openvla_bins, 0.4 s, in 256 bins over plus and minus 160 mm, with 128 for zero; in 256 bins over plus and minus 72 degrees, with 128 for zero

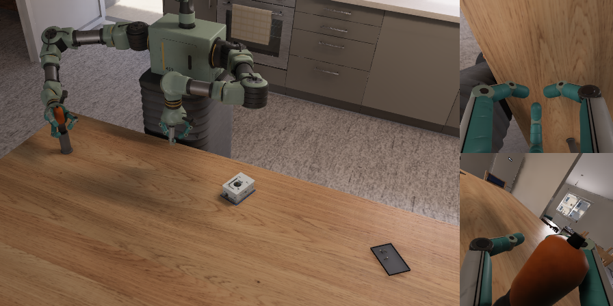R -629 -90 1715, 40 58 -71, -91 21 -35, 36, tips 0 -30 143, 21 12 142, -21 12 142. L -205 -50 1710, -4 79 61, -10 61 -79, 26, tips 0 21 132, 18 -11 132, -18 -11 132. Base. Camera 1158, 4 -79 -61

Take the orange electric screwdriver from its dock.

129 129 127 128 128 128 117 128 128 128 128 128 128 128 128 128 128 128 128 128 128 128 46 128 128 128 128 128 128 128 128 128 128 128 128
